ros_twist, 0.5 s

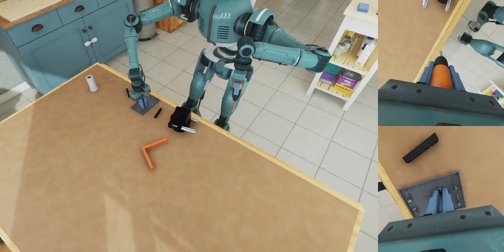R 506 -185 16, 1 9 -100, 100 -5 0, 10. L 350 290 293, 0 0 -100, -94 -34 0, 35. Base. Camera 1122 616 1019, -50 -39 -77, -61 79 0

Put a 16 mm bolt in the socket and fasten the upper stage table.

right_twist: {linear: {x: 0.001, y: 0.003, z: -0.002}, angular: {x: 0.00, y: 0.00, z: 0.00}}
right_gripper: {position: 0.000}
left_twist: {linear: {x: 0.000, y: 0.000, z: 0.000}, angular: {x: 0.00, y: 0.00, z: 0.00}}
left_gripper: {position: 0.026}
cmd_vel: {linear: {x: 0.000, y: 0.000}, angular: {z: 0.000}}
